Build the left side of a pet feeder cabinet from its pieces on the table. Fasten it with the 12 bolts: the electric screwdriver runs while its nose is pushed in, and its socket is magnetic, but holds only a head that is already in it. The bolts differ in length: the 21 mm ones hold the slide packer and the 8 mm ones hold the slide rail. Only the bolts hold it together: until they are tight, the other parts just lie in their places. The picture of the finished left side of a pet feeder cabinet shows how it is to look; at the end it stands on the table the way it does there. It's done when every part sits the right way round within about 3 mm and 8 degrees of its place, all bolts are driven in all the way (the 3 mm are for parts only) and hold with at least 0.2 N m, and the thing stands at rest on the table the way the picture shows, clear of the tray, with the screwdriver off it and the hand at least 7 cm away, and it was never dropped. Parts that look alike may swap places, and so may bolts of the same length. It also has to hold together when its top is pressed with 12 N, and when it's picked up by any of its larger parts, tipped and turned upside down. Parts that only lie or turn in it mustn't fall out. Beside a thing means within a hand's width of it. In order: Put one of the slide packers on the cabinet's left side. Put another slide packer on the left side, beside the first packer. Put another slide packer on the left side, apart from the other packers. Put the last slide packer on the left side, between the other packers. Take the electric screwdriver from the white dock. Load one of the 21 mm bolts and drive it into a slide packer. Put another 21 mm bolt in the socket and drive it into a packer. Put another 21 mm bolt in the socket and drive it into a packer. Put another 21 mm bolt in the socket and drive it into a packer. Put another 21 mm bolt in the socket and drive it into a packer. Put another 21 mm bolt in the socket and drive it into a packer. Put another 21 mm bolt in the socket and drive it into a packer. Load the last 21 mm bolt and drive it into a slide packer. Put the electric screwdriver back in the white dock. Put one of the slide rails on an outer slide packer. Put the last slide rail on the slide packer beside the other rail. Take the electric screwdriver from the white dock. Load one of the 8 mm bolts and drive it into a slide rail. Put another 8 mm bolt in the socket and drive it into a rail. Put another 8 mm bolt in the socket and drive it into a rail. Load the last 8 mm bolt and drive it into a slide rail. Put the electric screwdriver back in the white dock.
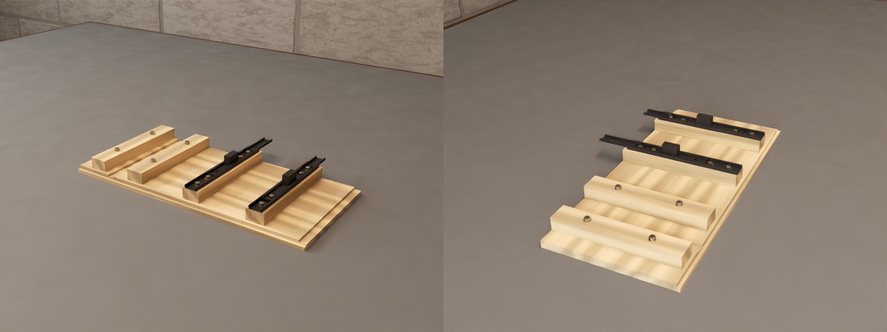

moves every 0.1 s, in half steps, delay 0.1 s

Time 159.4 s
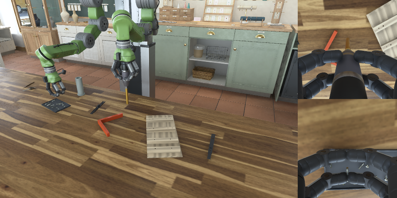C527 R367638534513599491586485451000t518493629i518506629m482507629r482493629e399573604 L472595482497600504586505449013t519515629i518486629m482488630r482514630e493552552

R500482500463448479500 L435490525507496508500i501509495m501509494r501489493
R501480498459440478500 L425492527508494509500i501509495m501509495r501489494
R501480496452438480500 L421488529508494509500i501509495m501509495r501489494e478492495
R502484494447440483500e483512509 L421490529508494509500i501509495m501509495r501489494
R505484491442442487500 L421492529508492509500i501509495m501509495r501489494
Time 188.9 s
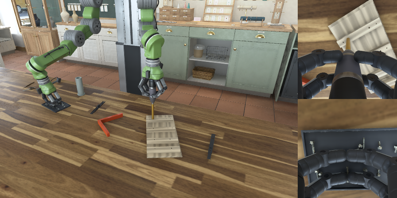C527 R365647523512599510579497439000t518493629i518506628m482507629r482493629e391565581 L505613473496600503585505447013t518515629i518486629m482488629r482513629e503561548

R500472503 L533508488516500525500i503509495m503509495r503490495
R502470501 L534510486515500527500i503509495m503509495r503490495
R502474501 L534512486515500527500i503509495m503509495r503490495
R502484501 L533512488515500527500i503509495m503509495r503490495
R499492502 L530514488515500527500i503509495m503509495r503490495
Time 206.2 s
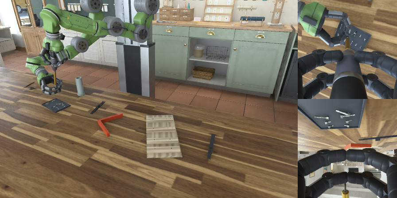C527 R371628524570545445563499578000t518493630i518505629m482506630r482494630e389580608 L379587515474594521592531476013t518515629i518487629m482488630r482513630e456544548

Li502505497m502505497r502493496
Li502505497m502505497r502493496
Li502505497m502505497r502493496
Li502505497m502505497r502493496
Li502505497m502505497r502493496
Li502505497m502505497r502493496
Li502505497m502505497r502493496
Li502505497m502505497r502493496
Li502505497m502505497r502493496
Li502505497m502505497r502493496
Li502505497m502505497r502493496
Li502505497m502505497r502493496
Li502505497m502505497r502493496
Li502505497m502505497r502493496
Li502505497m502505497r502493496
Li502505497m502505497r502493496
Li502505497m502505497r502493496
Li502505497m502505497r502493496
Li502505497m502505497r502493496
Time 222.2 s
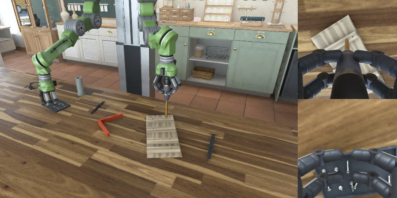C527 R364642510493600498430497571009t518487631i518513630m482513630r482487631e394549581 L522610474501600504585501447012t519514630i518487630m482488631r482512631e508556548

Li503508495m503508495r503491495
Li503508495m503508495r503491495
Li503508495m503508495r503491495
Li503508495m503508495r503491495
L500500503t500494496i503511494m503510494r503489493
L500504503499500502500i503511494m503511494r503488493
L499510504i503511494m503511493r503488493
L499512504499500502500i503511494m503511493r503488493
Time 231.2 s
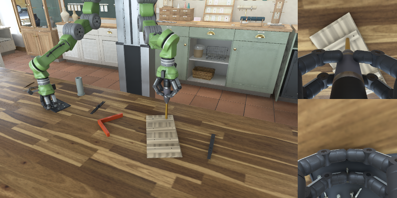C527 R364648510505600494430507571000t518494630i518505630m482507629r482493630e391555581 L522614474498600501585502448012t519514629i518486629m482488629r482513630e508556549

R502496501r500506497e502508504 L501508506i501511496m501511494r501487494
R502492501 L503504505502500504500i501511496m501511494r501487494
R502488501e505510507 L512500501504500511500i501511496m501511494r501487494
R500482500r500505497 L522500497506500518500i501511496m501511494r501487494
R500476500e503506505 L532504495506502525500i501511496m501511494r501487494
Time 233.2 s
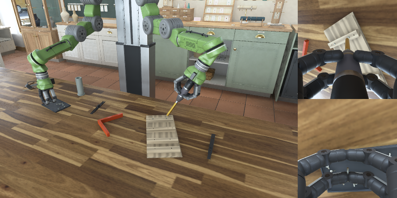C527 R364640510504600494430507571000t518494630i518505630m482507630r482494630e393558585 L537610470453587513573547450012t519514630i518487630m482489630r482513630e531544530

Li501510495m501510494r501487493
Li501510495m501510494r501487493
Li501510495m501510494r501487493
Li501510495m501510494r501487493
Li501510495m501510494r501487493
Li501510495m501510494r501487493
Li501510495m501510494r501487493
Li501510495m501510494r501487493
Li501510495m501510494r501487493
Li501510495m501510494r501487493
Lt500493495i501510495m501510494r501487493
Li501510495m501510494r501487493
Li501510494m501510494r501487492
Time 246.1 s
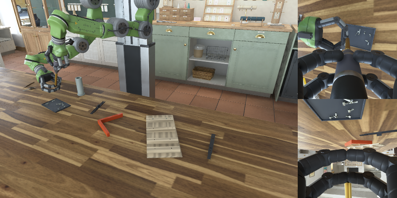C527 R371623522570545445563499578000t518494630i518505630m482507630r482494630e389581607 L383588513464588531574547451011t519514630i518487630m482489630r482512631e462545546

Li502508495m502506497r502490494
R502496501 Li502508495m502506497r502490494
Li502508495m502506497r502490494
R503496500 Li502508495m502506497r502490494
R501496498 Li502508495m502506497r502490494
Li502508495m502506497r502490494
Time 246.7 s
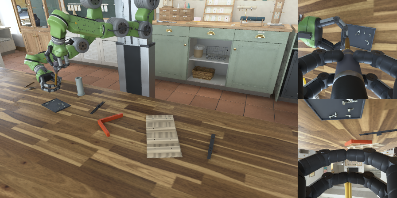C527 R371623522570545445563499578000t518494630i518505630m482507630r482494630e389581607 L383588513464588531574547451011t519514630i518487630m482489630r482512630e462544546

R504496498 Li502508495m502506497r502490494
Li502508495m502506497r502490494
R504496501 Li502508495m502506497r502490494
Li502508495m502506497r502490494
Li502508495m502506497r502490494
R502500504 Li502508495m502506497r502490494
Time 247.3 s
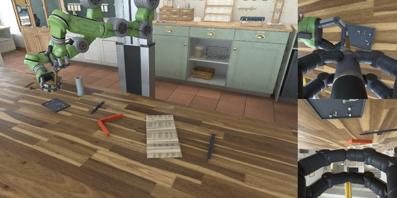C527 R372622522570545445563499578000t518494630i518505630m482507630r482494630e389581607 L383588513464588530574547451011t519514630i518487630m482489630r482512630e462545546

R499506504 Li502508495m502506497r502490494
R498510506 Li502508495m502506497r502490494
R498512506 Li502508495m502506497r502490494
R497516508 Li502508495m502506497r502490494
R495518509 Li502508496m502506498r502490494
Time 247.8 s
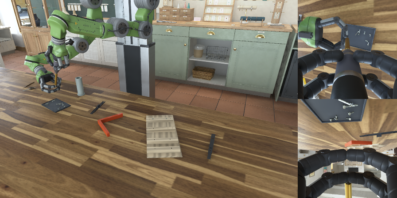C527 R371625523570545445563499578000t518494630i518505630m482507630r482494630e388581607 L383588513464588531574547451011t519514630i518487630m482489630r482512631e462545546

R497516508 Li502508496m502506498r502490494
R501510508 Li502508495m502506497r502490493
Rr500504498 Li502508495m502506497r502490494
Li502508495m502506497r502490494
Li502508495m502506497r502490494
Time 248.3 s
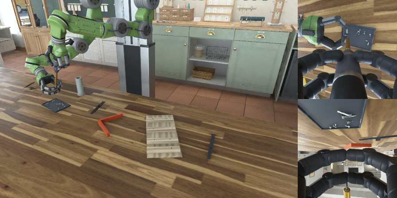C527 R370628524570545445563499578000t518494630i518505630m482506629r482495629e388581607 L383588513464588530574547451011t519514630i518487630m482489631r482512631e462545546

Li502508495m502506497r502490493
Li502508495m502506497r502490493
Li502508495m502506497r502490493
Li502508495m502506497r502490494
Li502508495m502506497r502490494
Li502508495m502506497r502490494
Li502508495m502506497r502490494
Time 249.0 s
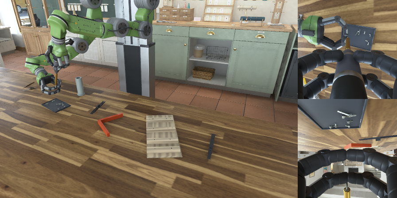C527 R370628524570545445563499578000t518494630i518505630m482506629r482495629e388581607 L383588513464588531574547451011t519514630i518487630m482489631r482512631e462545546

Li502508495m503506497r502490494
Li502508495m503506497r502490494
Li502508495m503506497r502490494
Li502508495m503506497r502490494
Li502508495m503506497r502490494
Li502508495m503506497r502490494
Li502508495m503506497r502490494
Li502508495m503506497r502490494
Lt500496498i502508495m503506497r502490494
Li502508495m503506497r502490494
Li502508495m503506497r502490494
Li503508495m503506497r502490493
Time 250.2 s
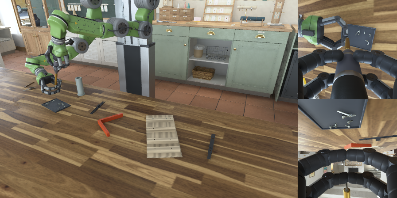C527 R370628524570545445563499578000t518494630i518505630m482506629r482495629e388581607 L383588513464588531574547451011t519514630i518487630m482489630r482512631e462545546

Li503508495m503506497r502490493
Li503508495m503506497r502490493
Li503508495m503506498r502490494
Li503508495m503506498r502490494
Li503508495m503506498r502490494
Li503508495m503506497r502490493
Li503508495m503506497r502490493
Li503508495m503506497r502490493
Li503508495m503506497r503490493
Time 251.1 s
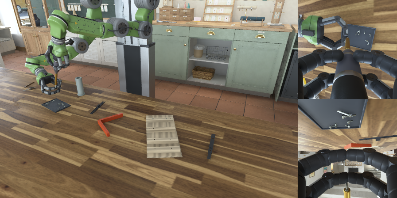C527 R370628524570545445563499578000t518494630i518505630m482506629r482495629e388581607 L383588513464588531574547451011t519514630i518487630m482489631r482513631e462545546

Li503508495m503506497r503490493
Li503508495m503506497r503490493
Li503508495m503506497r503490493
Li503508495m503506497r503490493
Li503508495m503506497r503490493
Li503508495m503506497r503490493
R502498501504502498500i500495497m500496498 L506496499i503508495m503506497r503490493
R500500500515508494500t500500499i500499498m500500499r500500499 L510490497i503508495m503506497r503490493
R497500500530518488500t500495500i500505500m500504501r500495501 L522486492i503508495m503506497r503490493
R494502498547532479500t500494500i500507500m500507501r500493501 L542486482498500496500i503508495m503506497r503490493
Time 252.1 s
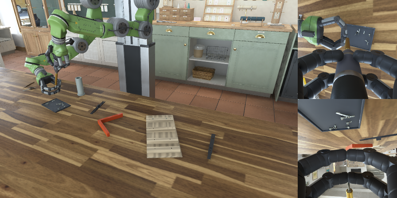C527 R369628524569548445567488573000t518492630i518507630m482507629r482494629e388581607 L385587512464588530574547451011t519514630i518487630m482489631r482513631e463544546

R492502497561544474500i500506501 L561492472497500495500i503508495m503505497r503490493
R492502494568552472500r500496501 L575498463495500493500i503508495m503505497r503490493
R492504494569556471500t500499500 L585504460495500493500i503508495m503506498r503490494
R491504493569560471500 L588504460493500492500i503508495m503506498r503490494
R489504494566564471500 L588504460495498491500i503508495m503506498r503490494
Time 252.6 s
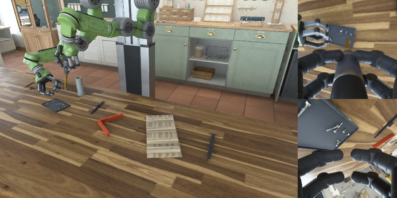C527 R367630523560561448579444524009t518487630i518512630m482513630r482487631e389578606 L401587504468591527576542450011t519514630i518487630m482489631r482512630e469544545

R488504496564566474500 L588506460495498491500i503508495m503506497r503490494
R491504495563570476500 L587508461495500491500i503508495m503506497r503490494
R491502495560572479500 L587508461493500492500i503508495m503506497r503490494
R491504495556574481500 L588506460493500492500i503508495m503506497r503490494
R491504495553576481500 L588508460495500491500i503508495m503506497r503490494
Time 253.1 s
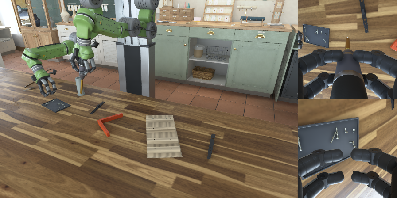C527 R363632522543579456549438438009t518487630i518512631m482513630r482487631e389571603 L426590492475594521579533448011t519514630i518487630m482489631r482512630e479544545

R491504495552580483500 L588508460495500491500i503508495m503506497r503490494e524512486
R489504494550582486500 L587510461493498492500i503508495m503506497r503490494
R489504494546584488500 L587510461493498492500i503508495m503506497r503490494
R489504494541586489500 L587510461493500492500i503508495m503506497r503490494
R491504495540588491500 L587510461493500492500i503508495m503506497r503490494
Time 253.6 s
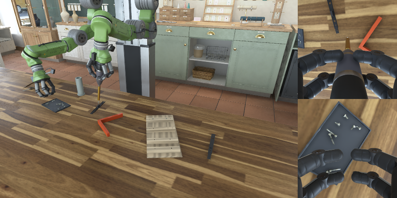C527 R361633521528590466489468406009t518487630i518512631m482513630r482487631e390567600 L446593482480597517581526448011t519514630i518487630m482489631r482512630e485547542

R491504495538590494500 L587508461493498492500i503508495m503506497r503490494
R489504494534590496500 L584508462493498489500i503508495m503506497r503490494e521500483
R489506494531590499500 L584508462493500489500i503508495m503506497r503490494
R489506494527592501500 L584508462493500492500i503508495m503506497r503490494
R491508495523594503500e505498478 L583508463493498492500i503508495m503506497r503490494
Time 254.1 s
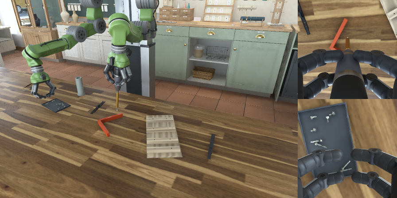C527 R358635519510598481422496438009t518487630i518512631m482513630r482487631e390561595 L468596471487598512583517447011t519514630i518487630m482489631r482512630e491548539

R491508495519588505500 L583508463492498491500i503508495m503506497r503490494
R492514497516574505500e502508478 L584508465492500491500i503508495m503506497r503491494
R492518497511556506500 L584504462493500492500i503508495m503506497r503491494e524510476
R496526502506532505500 L584508462493498492500i503508495m503506497r503491494
R499518502500514503500e499516494 L579506461492498491500i503508495m503506497r503491494
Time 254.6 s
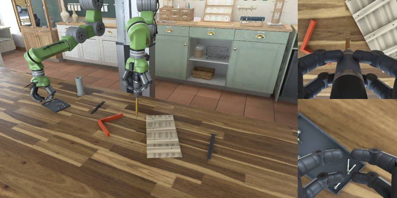C527 R355640517497600493400497498009t518487630i518512631m482513630r482487631e391561590 L490600460494600507584509447011t519514630i518487630m482489631r482512630e498552533

R502512504500504500500 L573510466493500492500i503508495m503506497r503491494e523510477
L558512475494500495500i503508495m503506497r503491495
L535510484495500496500i503508495m503506497r503491495
L517512495i503508495m503506497r503491495
L504508501497500498500i503508495m503506497r503491495
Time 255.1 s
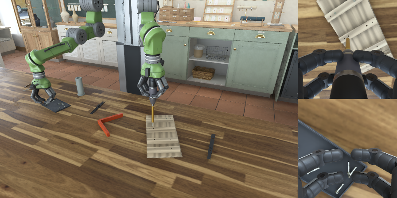C527 R355642517497600494400497501009t518487630i518512631m482513630r482487631e391563589 L505604453498600503585503447011t519514630i518487630m482489631r482512630e503554527

R498500503 L500504503i503508495m503506497r503491495
Li503508495m503506497r503491495
Li503508495m503506497r503491495
Li503508495m503506497r503491495
Li503508495m503506497r503491495
Li503508495m503506497r503491495
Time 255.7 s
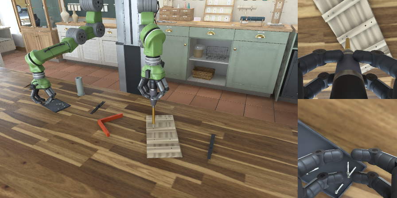C527 R355642517497600494400497501009t518487630i518512631m482513630r482487631e391563589 L506605452499600502585502447011t519514630i518487630m482489631r482512630e503556528

Li503508495m503506497r503491495
Li503508495m503506497r503491495
Li503508495m503506497r503491495
Li503508495m503506497r503491495
Li503508495m503506497r503491495
Li503508495m503506497r503491495
Li503508495m503506497r503491495
Li503508495m503506497r503491495
Li503508495m503506497r503491495
Li503508495m503506497r503491495
Li503508495m503506497r503491495
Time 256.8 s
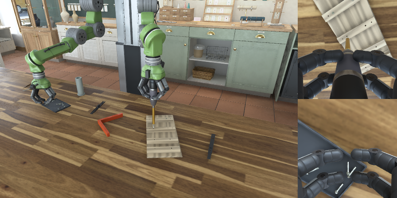C527 R355642517497600494400497501009t518487630i518512631m482513630r482487631e391563589 L505605452499600502585502447011t519514630i518487630m482489631r482512630e503556528

Li503508495m503506497r503491495
Li503508495m503506497r503491495
Li503508495m503506496r503491495
Li503508495m503506496r503491495
Li503508495m503506496r503491495
Li503508495m503506496r503491495
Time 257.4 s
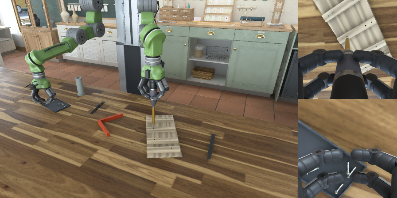C527 R355642517497600494400497501009t518487630i518512631m482513630r482487631e391563589 L505605452499600502585502447011t519514630i518487630m482489631r482512630e503556528

Li503508495m503506496r503491495
Li503508495m503506496r503491495
Li503508495m503506496r503491495
Li503508495m503506496r503491495
Li503508495m503506496r503491495
Li503508495m503506496r503491495
Li503508495m503506496r503491495
Li503508495m503506496r503491495
Li503508495m503506496r503491495
Li503508495m503506496r503491495
Li503508495m503506496r503491495
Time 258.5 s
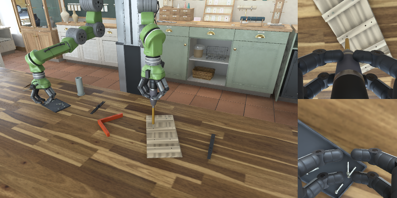C527 R355642517497600494400497501009t518487630i518512631m482513630r482487631e391563589 L505605452499600502585502447011t519514630i518487630m482489630r482512630e503556528

Li503508495m503506496r503491495
L502496507i503508495m503506496r503491495
L502498507i503508495m503506496r503491495
L502500507i503508495m503506497r503491495
L502500504i503508495m503506497r503491495
L500502503i503508495m503506496r503491495
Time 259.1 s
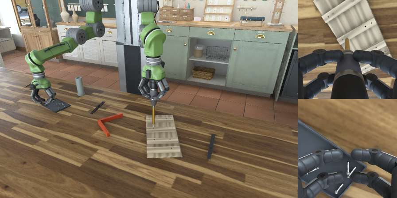C527 R355642517497600494400497501009t518487630i518512631m482513630r482487631e391563589 L506606453499600502585502447011t519514630i518487630m482489630r482512630e504556528

L500502503i503508495m503506496r503491495
L499502502i503508495m503506496r503491495
L500504503i503508495m503506497r503491495
L499504504i503508495m503506497r503491495
L499506504i503508495m503506497r503491495
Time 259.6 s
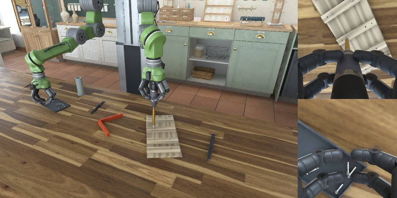C527 R355642517497600494400497501009t518487630i518512631m482513630r482487631e391563589 L506607453499600502585502447011t519514630i518487630m482489630r482512630e504557528

L500506503i503508495m503506496r503491495
L500508503i503508495m503506496r503491495
L500504503i503508495m503506496r503491495
L499504504i503508495m503506497r503491495
L499502504i503508495m503506497r503491495
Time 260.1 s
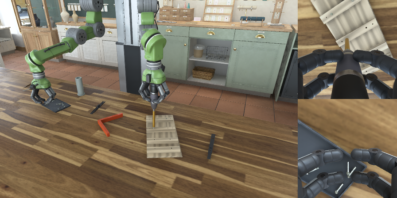C527 R355642517497600494400497501009t518487630i518512631m482513630r482487631e391563589 L506610453499600502585502447011t519514630i518487630m482489630r482512630e504558529

L499502504i503508495m503506496r503491495
L500504503i503508495m503506496r503491495
L500506503i503508495m503506496r503491495
L500496503i503508496m503506497r503492496
Li503508496m503506497r503492496
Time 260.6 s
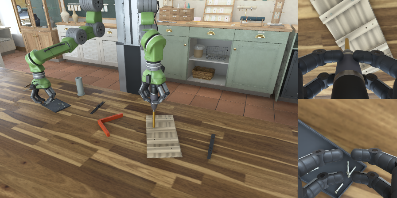C527 R355642518497600494400497501009t518487630i518512631m482513630r482487631e391563589 L506610453499600502585502447011t519514630i518487630m482489630r482512630e504559529

Li503508496m503506497r503492496
Li503508496m503506497r503492496
Li503508496m503506497r503492496
Li503508496m503506497r503492496
Lt499495497i503510495m503508496r503490495
L499502502t499494496i503511494m503509495r503489494
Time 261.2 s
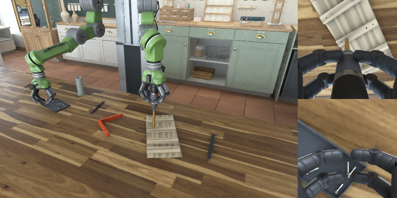C527 R355642517497600494400497501009t518487630i518512631m482513630r482487631e391563589 L506610453499600502585502447011t519514630i518487630m482489630r482512630e504559529

L498506503i503511494m503509495r503489494
L499510504i503511494m503510495r503489494
L499510504i503511494m503510495r503489494
L499510504i503511494m503510495r503489494
L499512504i503511494m503510495r503489494
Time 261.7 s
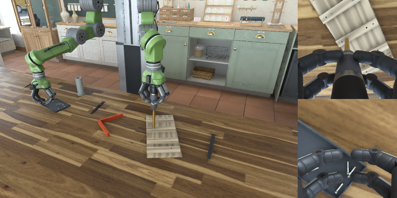C527 R355642518497600494400497501009t518487630i518512631m482513630r482487631e391563589 L506611453499600502585502447011t518514630i518487630m482489630r482512630e504559529

Li503511494m503510495r503489494
L501512506i503511494m503510495r503489494
L501512506i503511494m503510495r503489494
Li503511494m503510495r503489494
L501514506i503511494m503510495r503489494
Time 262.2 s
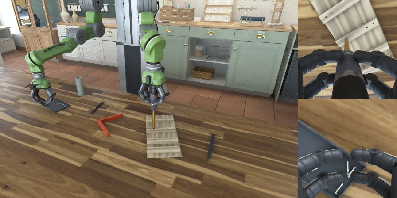C527 R355642518497600494400497501009t518487630i518512631m482513630r482487631e391563589 L506611453499600501585502447011t518514630i518487630m482489630r482512630e504560529

Li503511494m503510495r503489494
L501512506i503511494m503510495r503489494
Li503511494m503510495r503489494
L500514503i503511494m503510495r503489494
Li503511494m503510495r503489494
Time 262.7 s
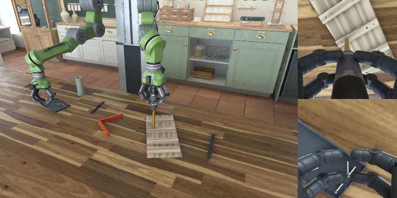C527 R355642518497600494400497501009t518487630i518512631m482513630r482487631e391563589 L506612453499600501585502447011t518515630i518487630m482489630r482512630e504560529

Li503511494m503510495r503489494
Li503511494m503510495r503489494
L501512506i503511494m503510495r503489494
Li503511494m503510495r503489494
L501512506i503511494m503510495r503489494e499480504
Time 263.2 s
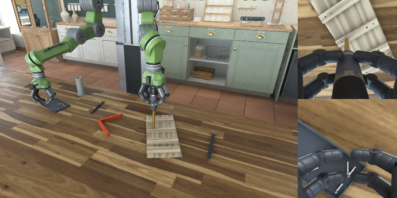C527 R355642518497600494400497501009t518487630i518512631m482513630r482487631e391563589 L506612453499600501585502447011t518515630i518487629m482489630r482512630e504560529

R500502503498500503500 Li503510494m503510495r503489494
R502508504493500509500e514516521 L501512506i503510494m503510495r503489494
R505518509489498514500 L501514506i503510494m503510495r503489494
R502516507488498516500 L501514506i503511495m503510495r503489494
R502516504490500513500 Li503511494m503510495r503489494
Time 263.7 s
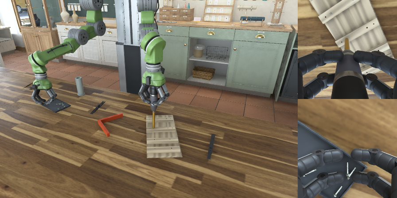C527 R355644518492599490400492501009t518487630i518512631m482513630r482487631e394565593 L506612453499600501585502447012t518515629i518487629m482488630r482512630e504558529

R502518501 Li503511494m503510495r503489494
R500514500 L499514504i503511494m503510495r503489494
R500508500 Li503511494m503510495r503489494
R500506503 L499516504i503511495m503510495r503489495
Rt500502500i500498500m500499501r500502500 Li503511495m503510495r503489495
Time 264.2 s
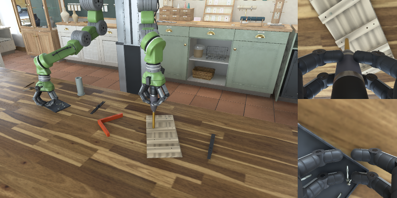C527 R355647518486598485401486501009t518487630i518512631m482512629r482487631e396568596 L506612453499600501585502447012t518515629i518487629m482488630r482512630e504558529

Ri500498499m500499500r500502499 Li503511495m503510495r503489494
Rt500504498i500494497m500496499r500505497 Li503511495m503510495r503489495
R502504501t500504498i500494497m500496499r500506497 Li503511495m503510495r503489495
Rt500502499i500497499m500498500r500503499 Li503511495m503510495r503489495
Rt500502499i500497499m500498500r500503499 Li503511495m503510495r503489494
